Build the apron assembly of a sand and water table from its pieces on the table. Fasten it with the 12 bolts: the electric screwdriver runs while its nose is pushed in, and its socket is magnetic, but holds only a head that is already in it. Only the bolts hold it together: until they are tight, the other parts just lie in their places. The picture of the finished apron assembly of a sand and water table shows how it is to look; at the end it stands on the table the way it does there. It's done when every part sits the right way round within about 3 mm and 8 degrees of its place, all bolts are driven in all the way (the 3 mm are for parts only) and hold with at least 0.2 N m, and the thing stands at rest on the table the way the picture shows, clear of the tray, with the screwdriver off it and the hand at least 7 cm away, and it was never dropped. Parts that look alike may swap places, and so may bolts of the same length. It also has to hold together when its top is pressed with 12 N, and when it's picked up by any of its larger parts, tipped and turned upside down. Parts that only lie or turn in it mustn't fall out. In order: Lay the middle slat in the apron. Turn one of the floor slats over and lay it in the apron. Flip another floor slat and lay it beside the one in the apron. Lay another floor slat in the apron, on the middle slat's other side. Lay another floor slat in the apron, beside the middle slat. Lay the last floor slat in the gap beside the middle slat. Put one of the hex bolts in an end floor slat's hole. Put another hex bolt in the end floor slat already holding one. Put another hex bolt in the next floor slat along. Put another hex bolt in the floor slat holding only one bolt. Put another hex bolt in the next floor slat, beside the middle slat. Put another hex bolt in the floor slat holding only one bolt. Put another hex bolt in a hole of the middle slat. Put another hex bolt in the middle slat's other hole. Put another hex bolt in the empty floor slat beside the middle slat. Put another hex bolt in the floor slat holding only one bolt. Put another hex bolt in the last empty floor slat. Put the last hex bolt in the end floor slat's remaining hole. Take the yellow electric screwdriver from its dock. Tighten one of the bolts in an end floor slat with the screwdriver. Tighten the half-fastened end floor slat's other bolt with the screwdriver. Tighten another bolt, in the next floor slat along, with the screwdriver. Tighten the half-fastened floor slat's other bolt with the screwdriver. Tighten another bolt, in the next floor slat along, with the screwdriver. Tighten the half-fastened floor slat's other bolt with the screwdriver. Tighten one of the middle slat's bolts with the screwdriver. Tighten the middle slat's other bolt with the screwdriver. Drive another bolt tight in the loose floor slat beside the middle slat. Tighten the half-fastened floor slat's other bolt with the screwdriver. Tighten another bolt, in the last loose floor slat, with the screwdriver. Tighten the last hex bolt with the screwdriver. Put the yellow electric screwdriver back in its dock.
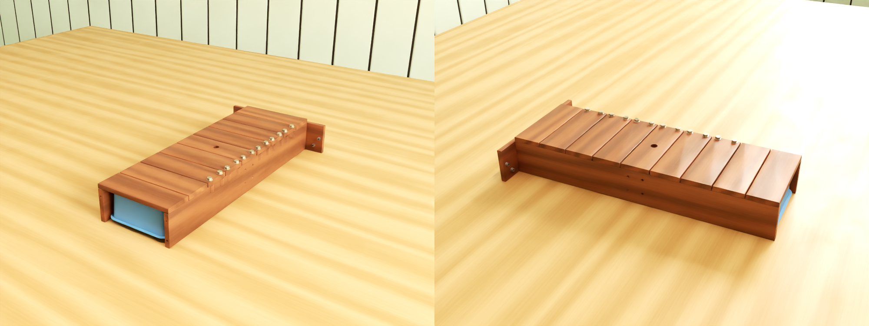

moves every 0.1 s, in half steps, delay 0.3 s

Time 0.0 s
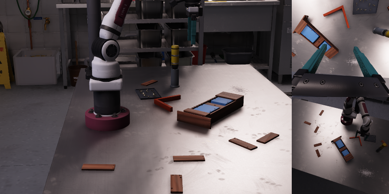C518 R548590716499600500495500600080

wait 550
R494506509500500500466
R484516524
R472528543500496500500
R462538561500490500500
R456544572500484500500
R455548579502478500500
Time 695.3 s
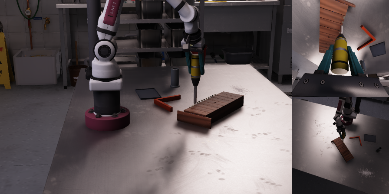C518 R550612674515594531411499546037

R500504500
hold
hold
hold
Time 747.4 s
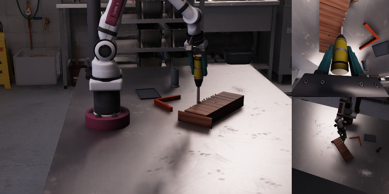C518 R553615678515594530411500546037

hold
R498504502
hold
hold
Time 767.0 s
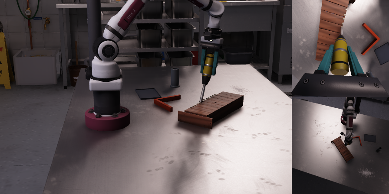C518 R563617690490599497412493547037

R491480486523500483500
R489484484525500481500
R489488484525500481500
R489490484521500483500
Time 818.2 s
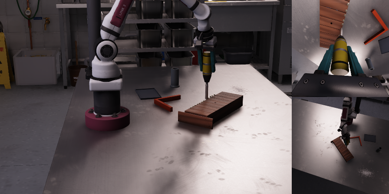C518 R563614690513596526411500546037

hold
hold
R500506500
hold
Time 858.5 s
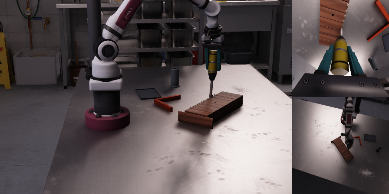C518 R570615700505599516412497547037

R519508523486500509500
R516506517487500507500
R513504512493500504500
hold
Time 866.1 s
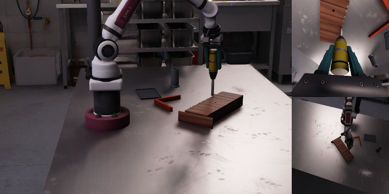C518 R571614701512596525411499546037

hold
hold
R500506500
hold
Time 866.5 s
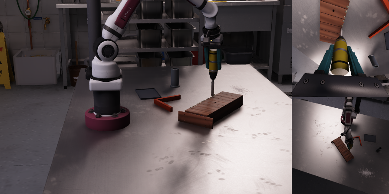C518 R571614701512596525411499546037

hold
hold
hold
hold
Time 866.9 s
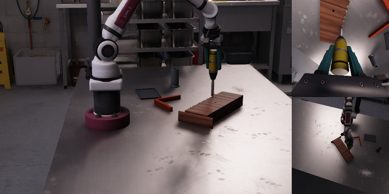C518 R571615701512596525411499546037

hold
hold
R500506500
hold
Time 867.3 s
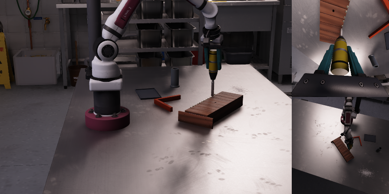C518 R571615701512596525411499546037

hold
hold
hold
hold
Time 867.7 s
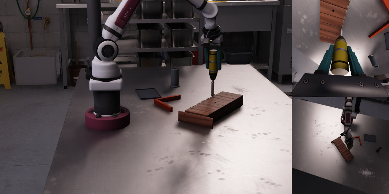C518 R571615701512596525411499546037

R500506500
hold
hold
hold
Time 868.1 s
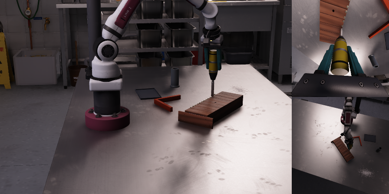C518 R571615701512596525411499546037

hold
hold
R500506502
hold
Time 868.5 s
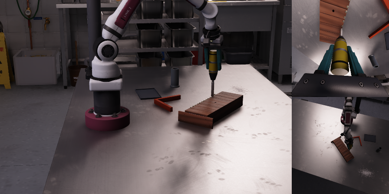C518 R571615701512596525411499546037

hold
R500506500
hold
hold
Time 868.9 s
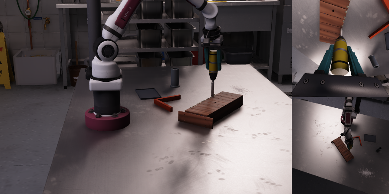C518 R571615701512596525411499546037

hold
hold
hold
R500506500
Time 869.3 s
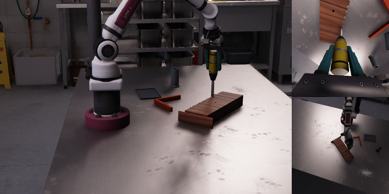C518 R571615701512596525411499546037

hold
hold
hold
hold
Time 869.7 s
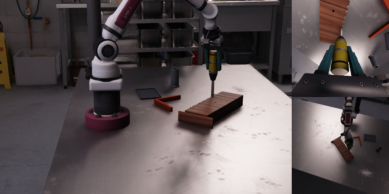C518 R571616701512596525411499546037

R500506500
hold
R500506500
hold
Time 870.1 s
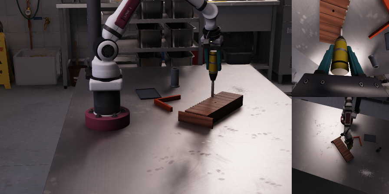C518 R571616701512596525411499546037

hold
hold
hold
hold
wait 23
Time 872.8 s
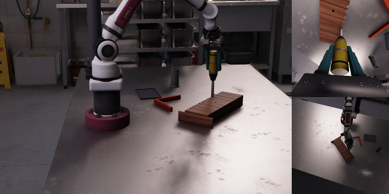C518 R571616701512596525411499546037

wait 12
R502502502496500501500
R505500505493500504500
R511500512488500509500
R516504519482500512500
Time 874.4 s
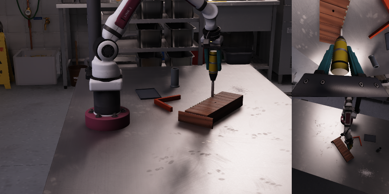C518 R571616701512596525411499546037

R522506526479500515500
R525508530479500515500
R525510530480500512500
R522510526482500512500
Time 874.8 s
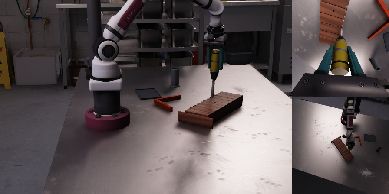C518 R573615703503599513411497546037

R519508521488498509500
R513506516493498506500
R508502509496500501500
hold
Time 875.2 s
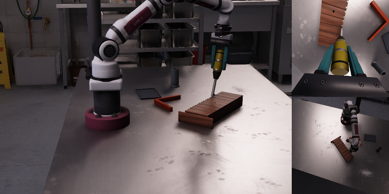C518 R577617708490599496412493548037

R502496502
R502494502
R502488502504500497500
R498484498505500497500
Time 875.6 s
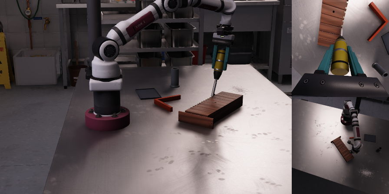C518 R578617710488599492412493548037

R494480493511500492500
R494476489518500486500
R491476488523500483500
R489480486525500481500
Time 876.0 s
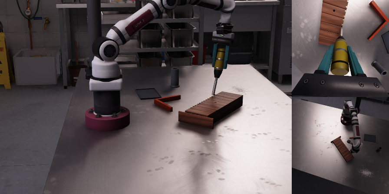C518 R578615710491599495412494547037

R487484484525500481500
R487488484523500483500
R489492486518500486500
R492494489512500491500
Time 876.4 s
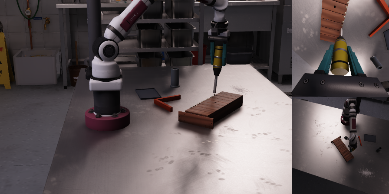C518 R576612707504599512411498546037

R495496495
hold
R500498498500500500500
hold
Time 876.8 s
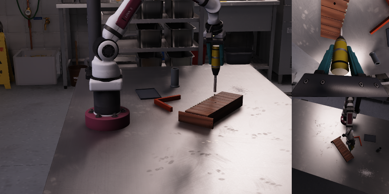C518 R574611705512596524411500546037

hold
hold
hold
hold
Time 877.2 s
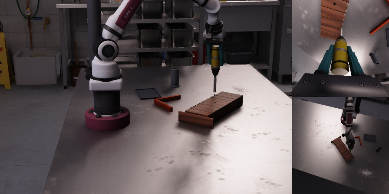C518 R574611704512596524411500546037

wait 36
R500502500
R498506500
R498508498
R500506498
R502504498
R502504500
R500504500
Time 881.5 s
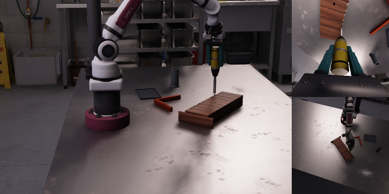C518 R573612704512596524411499546037

R500504500
R500506500
R500508500
R498508500
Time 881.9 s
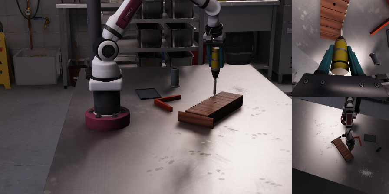C518 R574613704512596524411499546037

R500508500
hold
hold
R500508502
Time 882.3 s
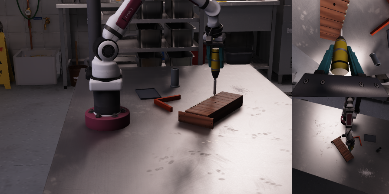C518 R573614704512596524411500546037

hold
hold
R500506500
hold
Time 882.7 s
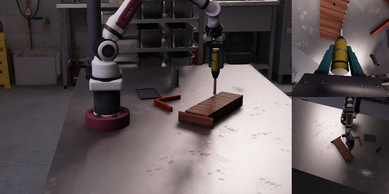C518 R574614704512596524411499546037

hold
hold
hold
R500506500
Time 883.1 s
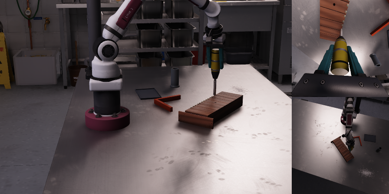C518 R573615704512596524411499546037

hold
hold
hold
R500506500
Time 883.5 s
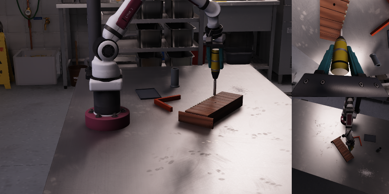C518 R573615704512596524411499546037

hold
hold
hold
hold
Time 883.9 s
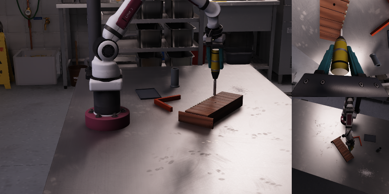C518 R573615704512596524411499546037

hold
hold
hold
hold
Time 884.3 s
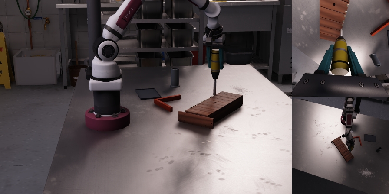C518 R573615704512596524411499546037

R500506502
hold
hold
hold
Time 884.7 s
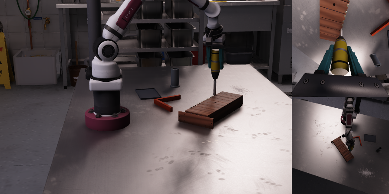C518 R573615704512596524411499546037

R500506500
hold
hold
hold
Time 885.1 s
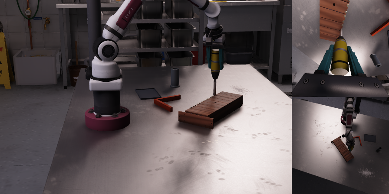C518 R573615704512596524411500546037

hold
R500506500
hold
R500506500
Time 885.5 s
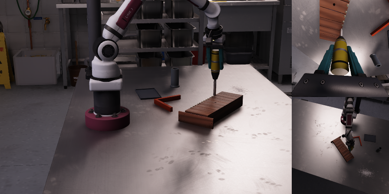C518 R573615704512596524411499546037

hold
R500506500
hold
hold
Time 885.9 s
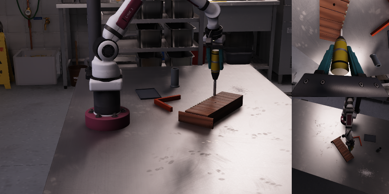C518 R573615704512596524411499546037

hold
hold
hold
hold
